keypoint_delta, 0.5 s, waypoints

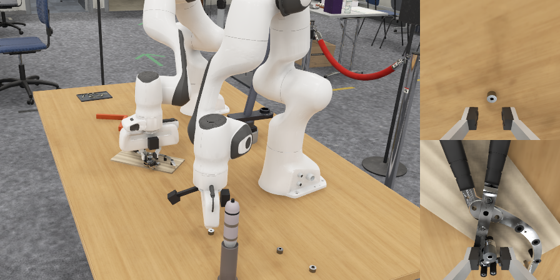R -179 721 1476, 1 100 0, 91 -1 41, 25. L 22 710 1083, 0 100 0, -7 0 100, 30. Camera 1522, 1 41 91, 100 -4 0

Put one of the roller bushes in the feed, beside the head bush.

R500500500 L509533503501501495500501504
